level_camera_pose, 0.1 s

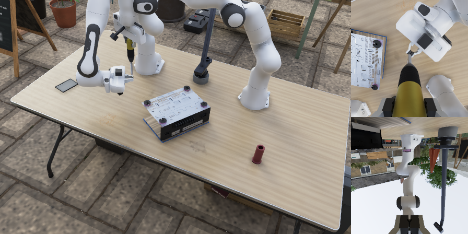R -190 1036 1419, 100 0 9, -9 0 100, 3. L -185 819 1417, 0 100 0, -71 0 70, 37. Camera 1215, 3 68 73, 100 -5 0
R452759605600500509491500600003 L454705604500600500429500570037

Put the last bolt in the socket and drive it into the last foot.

R452759605600500509491500600005 L454706605500600500429500571000
